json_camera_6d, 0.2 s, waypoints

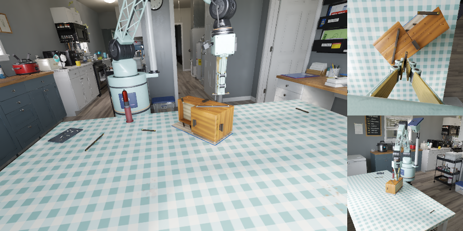R 229 -126 797, 8 92 39, 6 -40 92, 7. Base. Camera 430, -6 -92 -39
{"arm": {"position": [0.229, -0.126, 0.797], "rotation": [-0.995, 0.054, 0.089, 0.060, -0.397, 0.916], "gripper": 0.007}, "base": [0.000, 0.000, 0.000]}

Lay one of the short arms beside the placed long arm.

{"arm": {"position": [0.190, -0.108, 0.796], "rotation": [-0.988, 0.006, 0.154, 0.138, -0.406, 0.904], "gripper": 0.000}, "base": [0.000, 0.000, 0.000]}
